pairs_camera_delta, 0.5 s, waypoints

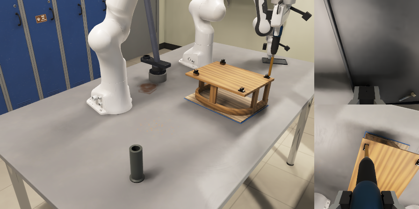R 491 -299 1141, 2 89 46, -50 41 -76, 34. L 738 -315 1839, 1 88 48, -38 44 -81, 0. Camera 620, 0 -88 -47

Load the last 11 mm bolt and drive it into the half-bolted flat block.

R: position x=+0 y=+0 z=+0 grip=-34 | L: position x=-7 y=-5 z=-12 rotation rx=+0.0 ry=+0.0 rz=+0.1 grip=+10
